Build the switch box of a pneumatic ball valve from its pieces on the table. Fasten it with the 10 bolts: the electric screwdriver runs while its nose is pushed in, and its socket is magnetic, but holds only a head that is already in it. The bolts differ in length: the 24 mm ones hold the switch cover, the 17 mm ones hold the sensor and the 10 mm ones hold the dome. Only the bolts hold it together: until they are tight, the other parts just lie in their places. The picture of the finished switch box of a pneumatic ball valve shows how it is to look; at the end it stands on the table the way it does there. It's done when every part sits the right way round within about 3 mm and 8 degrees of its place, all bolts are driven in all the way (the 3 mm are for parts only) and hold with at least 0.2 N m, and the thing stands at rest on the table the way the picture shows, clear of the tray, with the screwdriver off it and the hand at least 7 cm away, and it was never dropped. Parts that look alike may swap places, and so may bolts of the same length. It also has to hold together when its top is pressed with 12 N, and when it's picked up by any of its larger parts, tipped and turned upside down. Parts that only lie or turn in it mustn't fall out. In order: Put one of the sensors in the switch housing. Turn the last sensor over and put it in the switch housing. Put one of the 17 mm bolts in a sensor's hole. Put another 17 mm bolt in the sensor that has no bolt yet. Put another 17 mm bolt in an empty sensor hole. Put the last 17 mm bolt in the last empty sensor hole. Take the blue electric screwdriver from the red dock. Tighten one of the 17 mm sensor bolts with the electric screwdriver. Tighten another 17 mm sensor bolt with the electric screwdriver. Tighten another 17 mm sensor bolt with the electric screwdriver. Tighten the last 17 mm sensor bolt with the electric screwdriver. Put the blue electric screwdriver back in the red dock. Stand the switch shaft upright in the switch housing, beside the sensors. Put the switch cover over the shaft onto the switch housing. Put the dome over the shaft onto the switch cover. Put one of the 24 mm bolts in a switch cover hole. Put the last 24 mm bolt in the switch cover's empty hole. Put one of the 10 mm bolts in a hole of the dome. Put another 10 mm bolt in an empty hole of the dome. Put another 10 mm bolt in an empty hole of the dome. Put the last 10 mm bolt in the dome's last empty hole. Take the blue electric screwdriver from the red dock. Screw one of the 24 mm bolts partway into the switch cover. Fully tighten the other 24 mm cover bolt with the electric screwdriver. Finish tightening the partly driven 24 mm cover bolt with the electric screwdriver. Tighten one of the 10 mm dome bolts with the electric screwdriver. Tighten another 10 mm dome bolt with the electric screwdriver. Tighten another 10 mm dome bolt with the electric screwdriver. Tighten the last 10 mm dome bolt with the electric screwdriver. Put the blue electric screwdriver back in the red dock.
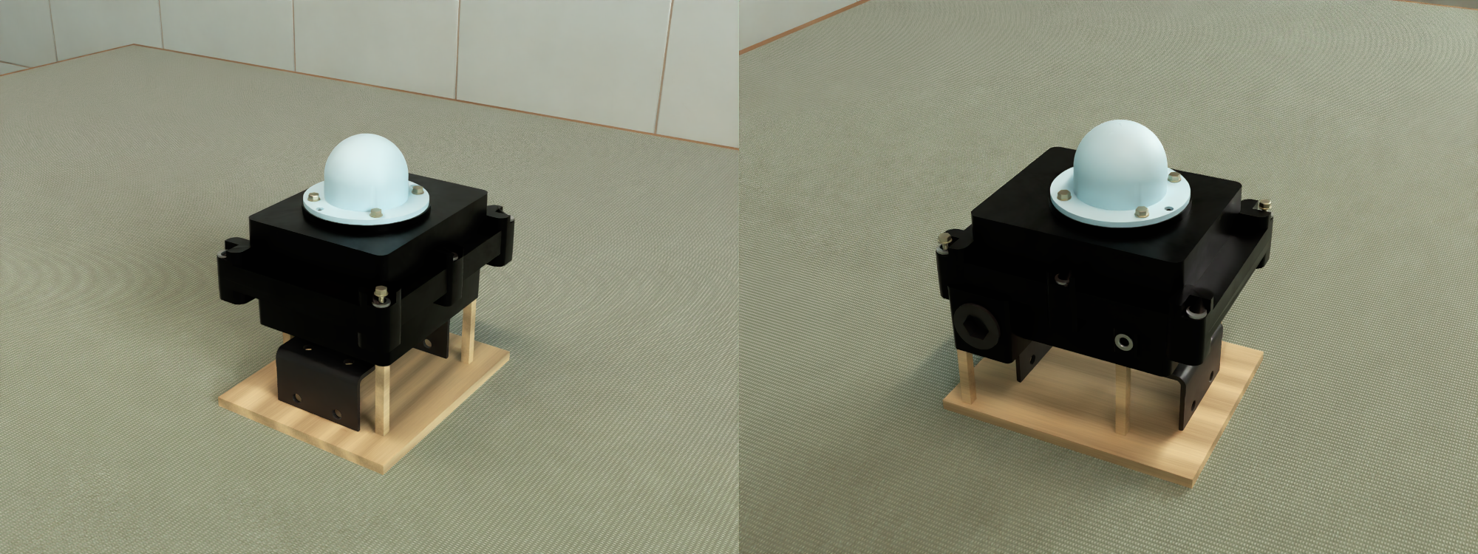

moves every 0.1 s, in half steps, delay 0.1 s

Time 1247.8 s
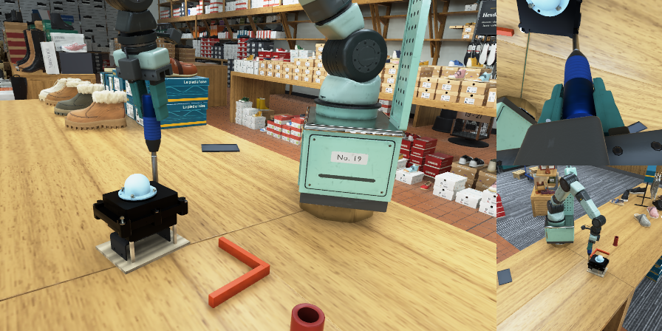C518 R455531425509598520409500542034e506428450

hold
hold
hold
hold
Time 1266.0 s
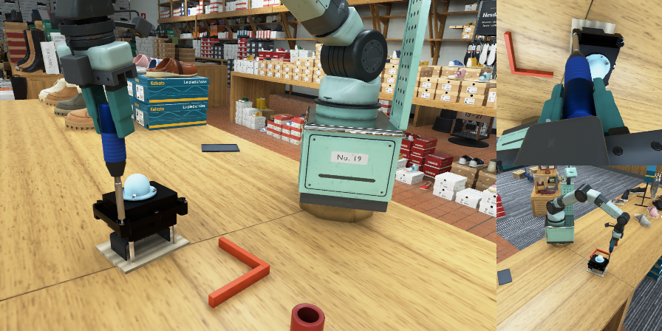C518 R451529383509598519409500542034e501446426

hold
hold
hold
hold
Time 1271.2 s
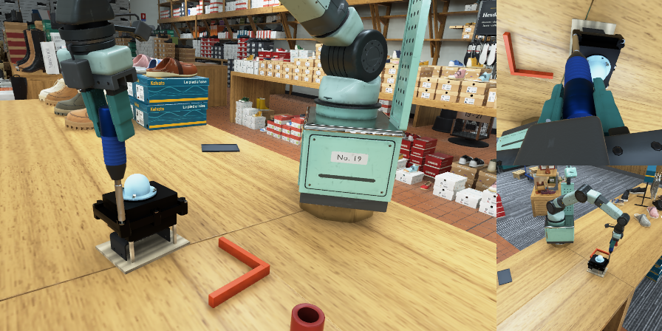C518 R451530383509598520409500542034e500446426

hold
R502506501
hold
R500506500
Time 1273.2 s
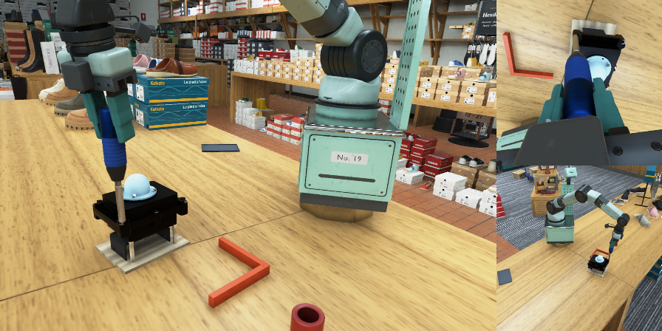C518 R451531383509598520409500542034e500446426

hold
hold
hold
R499504502
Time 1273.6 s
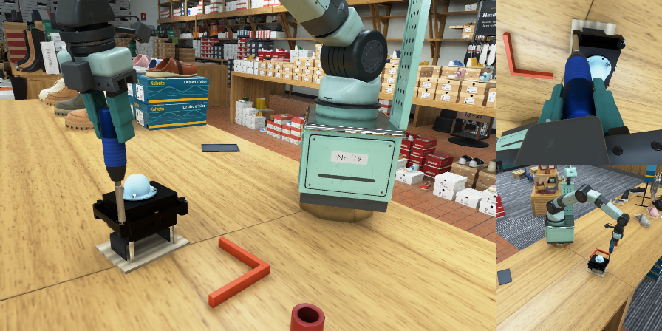C518 R451531383509598520409500542034e500446426

R499498502
hold
R500500500
hold
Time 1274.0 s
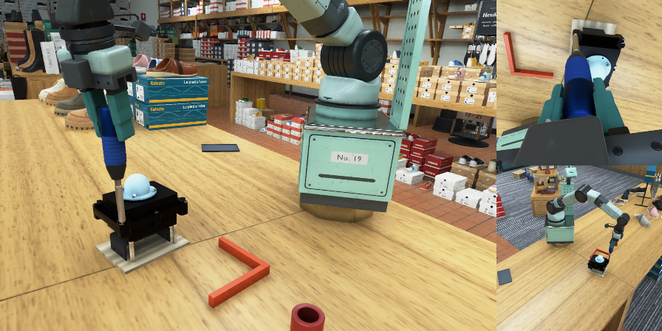C518 R451530383509598519409500542034e500446426

hold
hold
hold
hold
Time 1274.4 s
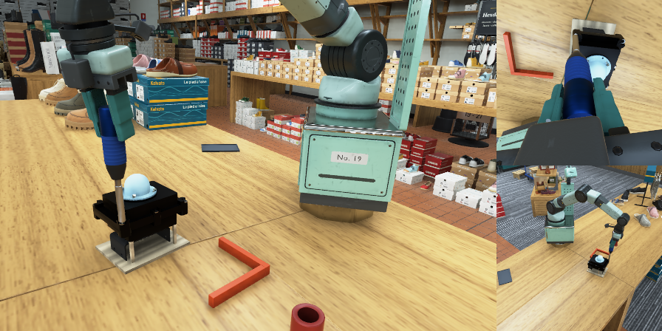C518 R451530383509598520409500542034e500446426

hold
hold
hold
hold
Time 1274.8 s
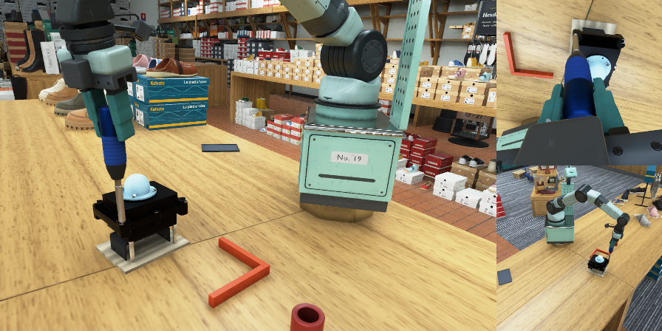C518 R451530383509598520409500542034e500446426

hold
hold
hold
hold
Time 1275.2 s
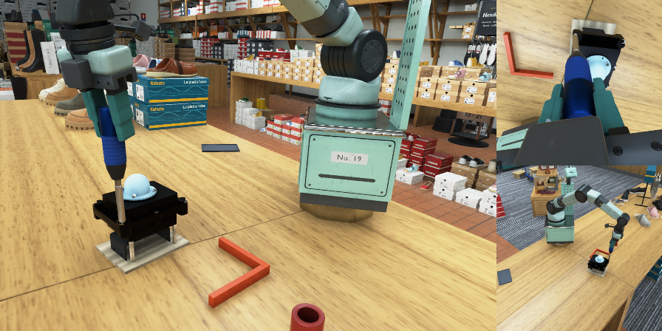C518 R451530383509598520409500542034e500446426

hold
hold
hold
hold
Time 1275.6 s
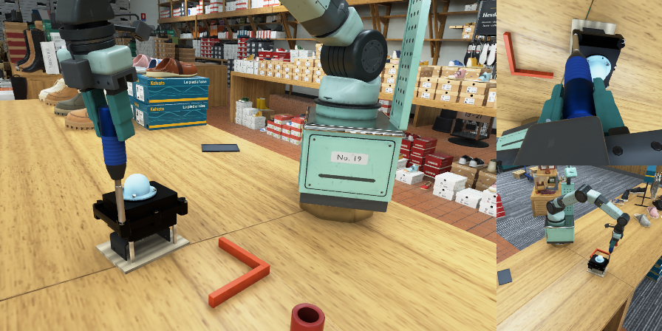C518 R451530383509598520409500542034e500446426

hold
hold
hold
hold
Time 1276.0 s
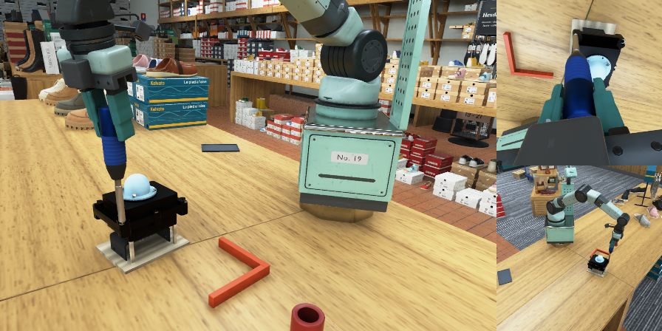C518 R451530383509598520409500542034e500446426

hold
hold
hold
hold
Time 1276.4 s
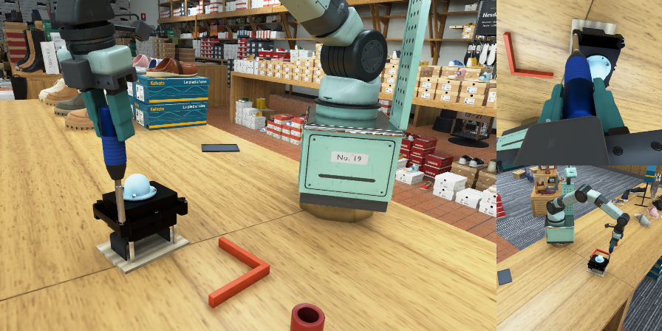C518 R451530383509598520409500542034e500446426

hold
hold
hold
hold
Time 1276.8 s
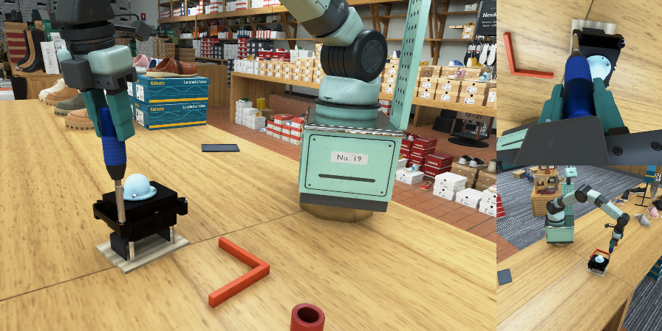C518 R451530383509598520409500542034e500446426

hold
hold
hold
hold
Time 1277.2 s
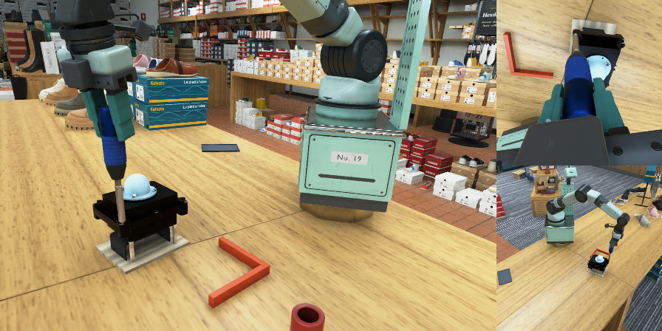C518 R451530383509598520409500542034e500446426

hold
hold
hold
hold
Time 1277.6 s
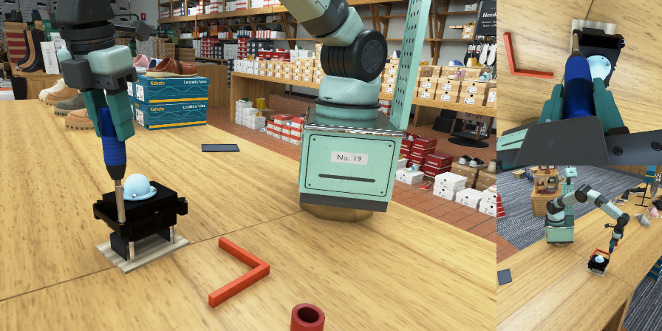C518 R451530383509598520409500542034e500446426

hold
hold
hold
hold
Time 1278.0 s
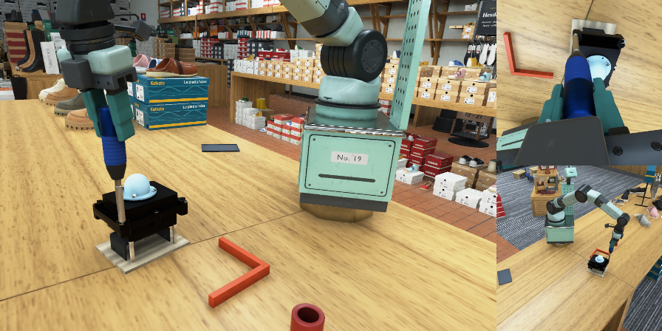C518 R451530383509598520409500542034e500446426

hold
hold
hold
hold
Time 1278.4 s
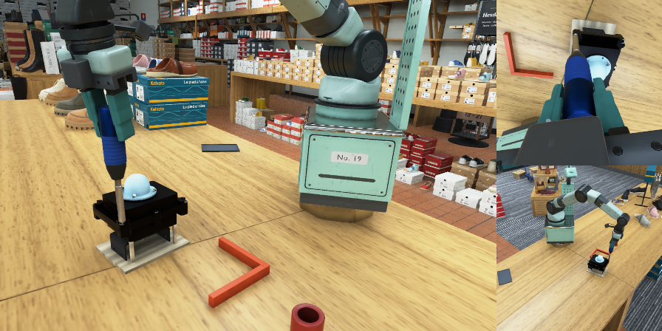C518 R451530383509598520409500542034e500446426

hold
hold
hold
hold
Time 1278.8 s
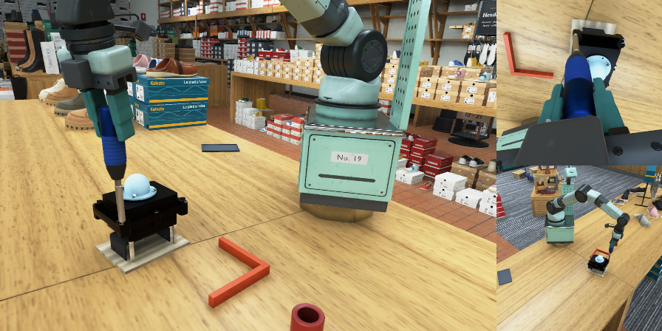C518 R451530383509598520409500542034e500446426

hold
hold
hold
hold
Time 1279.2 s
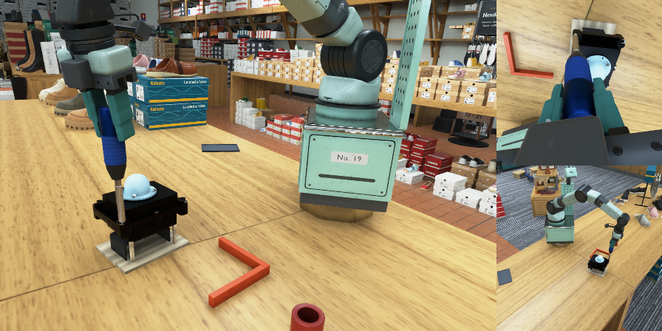C518 R451530383509598520409500542034e500446426

hold
hold
hold
hold
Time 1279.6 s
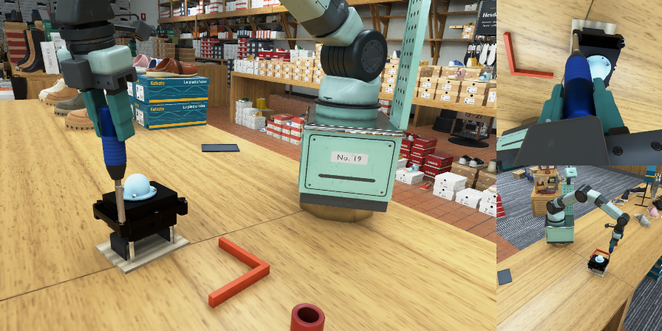C518 R451530383509598520409500542034e500446426

hold
hold
hold
hold
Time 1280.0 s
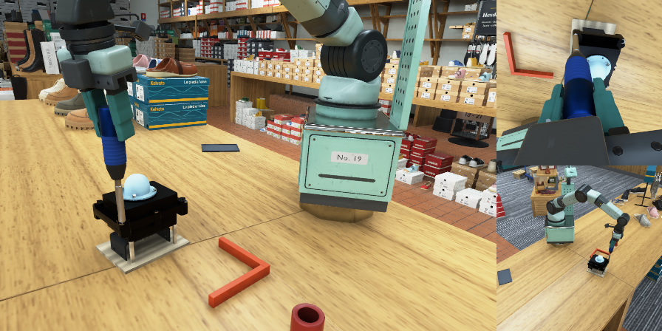C518 R451530383509598520409500542034e500446426

hold
hold
hold
hold
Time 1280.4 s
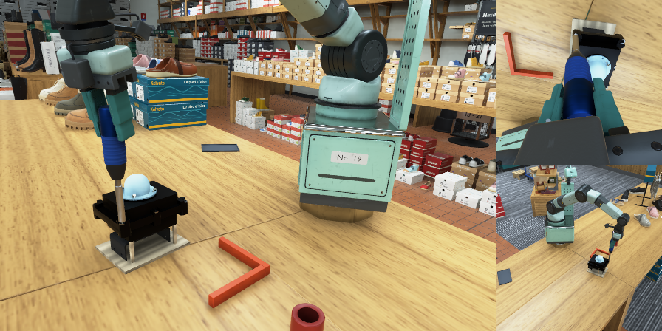C518 R451530383509598520409500542034e500446426

hold
hold
hold
hold
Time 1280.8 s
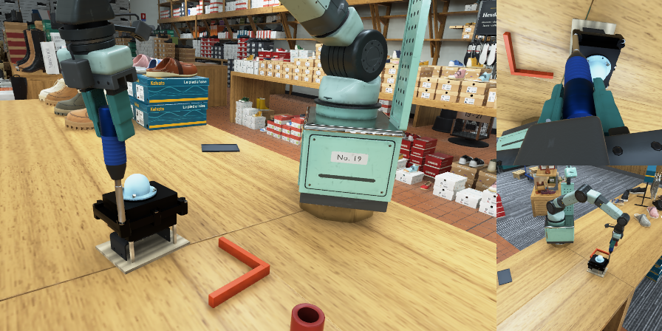C518 R451530383509598520409500542034e500446426

hold
hold
hold
hold
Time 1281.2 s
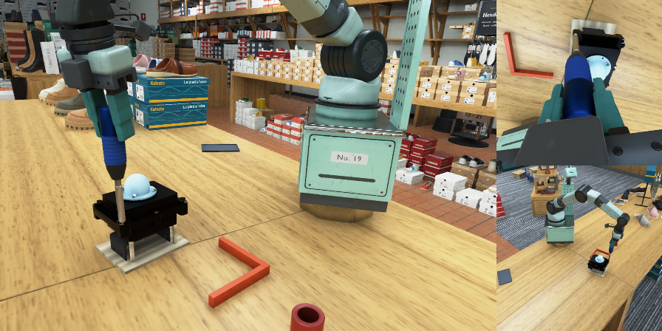C518 R451530383509598520409500542034e500446426

hold
hold
hold
hold
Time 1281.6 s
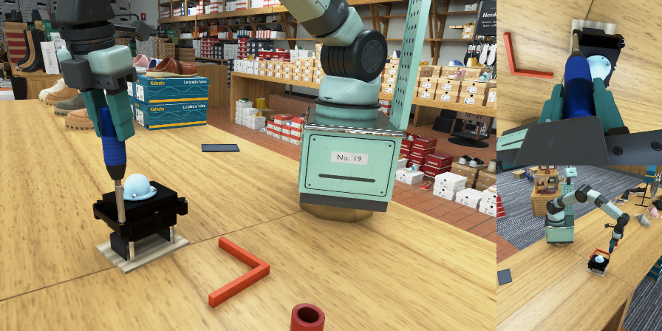C518 R451530383509598520409500542034e500446426

hold
hold
hold
hold
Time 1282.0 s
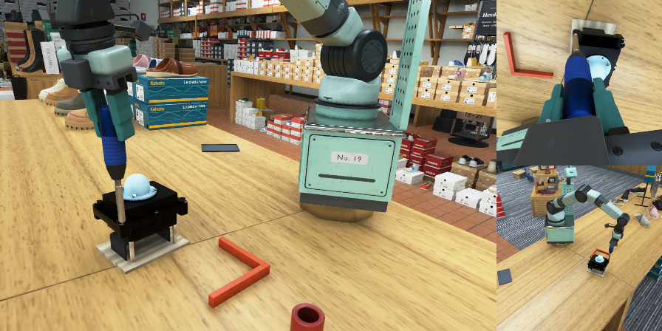C518 R451530383509598520409500542034e500446426

hold
hold
hold
hold
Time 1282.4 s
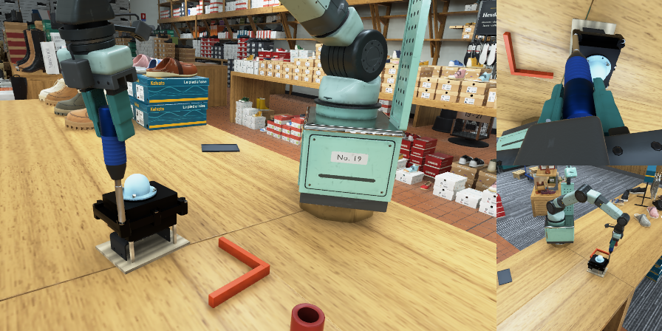C518 R451530383509598520409500542034e500446426

hold
hold
hold
hold
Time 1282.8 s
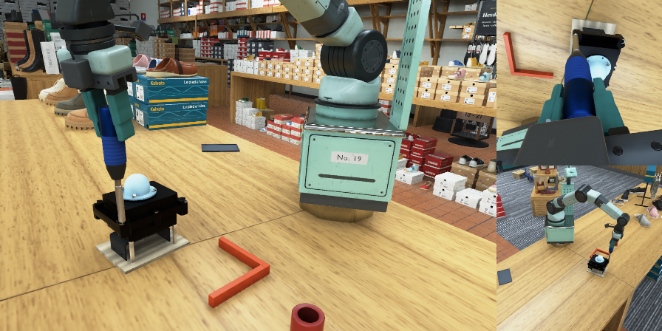C518 R451530383509598520409500542034e500446426

hold
hold
hold
hold
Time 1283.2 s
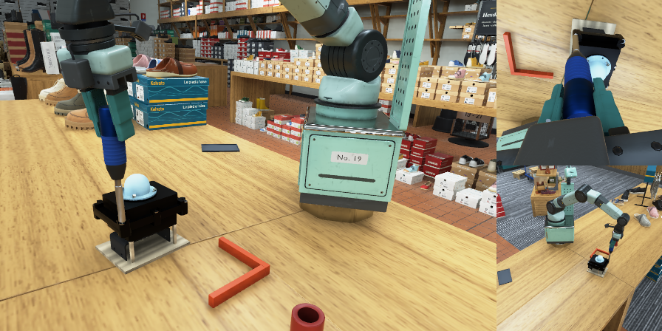C518 R451530383509598520409500542034e500446426

hold
hold
hold
hold
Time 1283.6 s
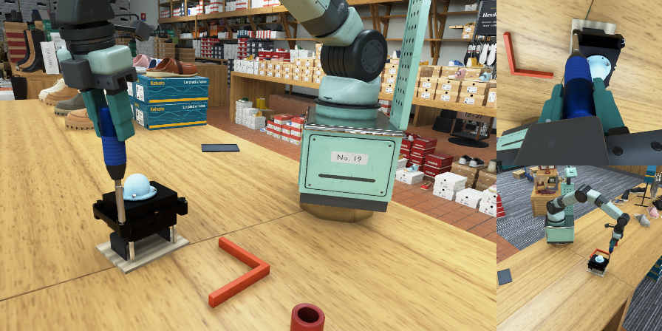C518 R451530383509598520409500542034e500446426

hold
R500500500
R500498500
R500496500
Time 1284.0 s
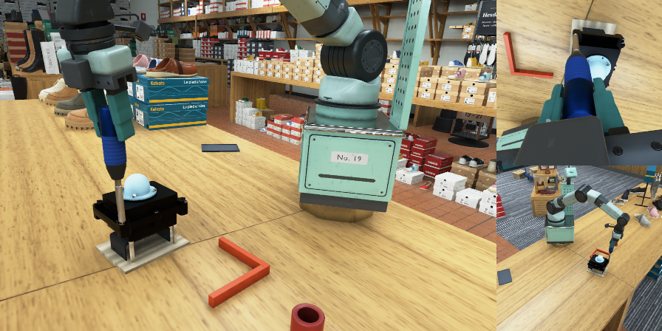C518 R451530383509598520409500542034e500446426

R500492500
R500486500
R500480500
R500476500
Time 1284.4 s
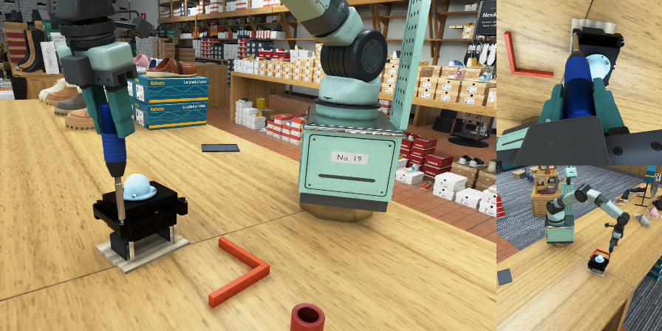C518 R451529383509598519409500542034e501446426

R500472503
R500472507
R501474516
R504480525
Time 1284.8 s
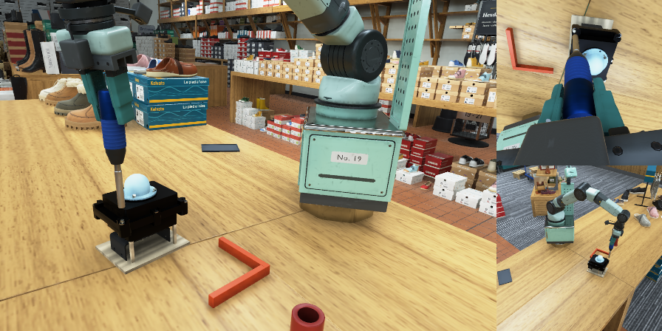C518 R451523384509598519409500542034e502444427

R507486532
R511492530502500504500
R514498525504500508500
R518500513507500510500
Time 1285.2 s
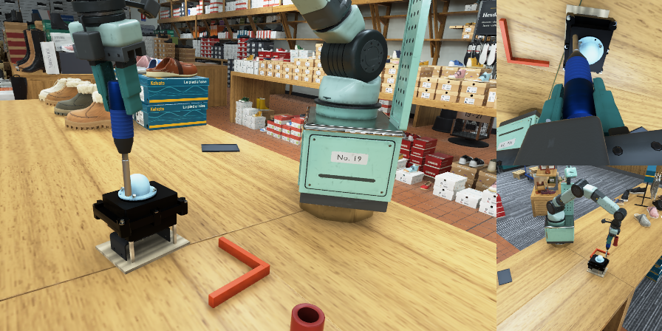C518 R453521390507598520409498542034e504438431

R523500502510500514500
R530500489512500518500
R529502484512500518500
R524504483510500514500
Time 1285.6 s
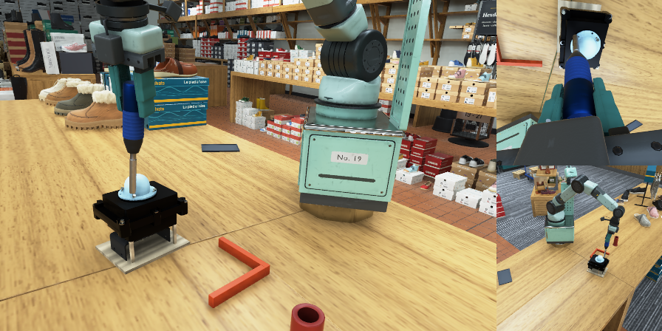C518 R458522390496596527410485541034e510433430

R516504487507500510500
R510504493
R505506496503500502500
hold
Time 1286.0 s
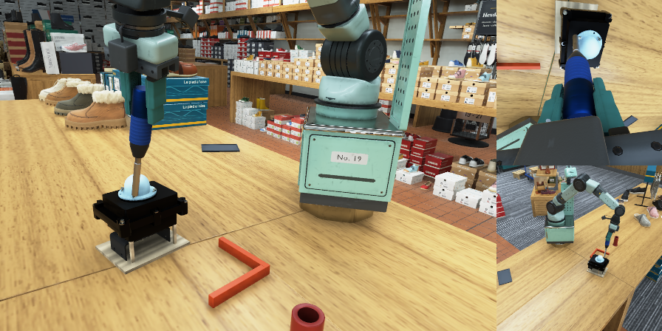C518 R461523388490594531411477540034e514432426

hold
hold
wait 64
R498500503
R497500508
